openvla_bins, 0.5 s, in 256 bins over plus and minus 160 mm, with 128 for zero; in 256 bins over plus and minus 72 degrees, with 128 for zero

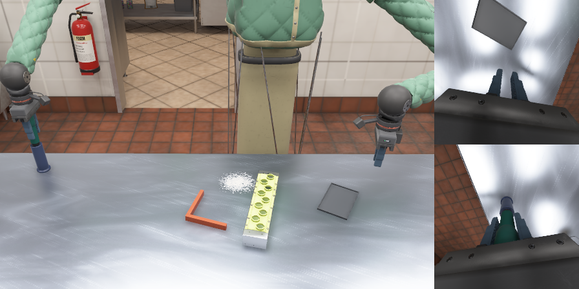R -631 -41 1347, 2 83 55, -2 55 -83, 34. L 500 48 1217, 1 83 55, 27 -53 80, 19. Base. Camera 877, 0 -83 -56

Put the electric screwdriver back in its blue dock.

128 128 128 128 128 128 134 128 128 128 128 128 128 45 128 128 128
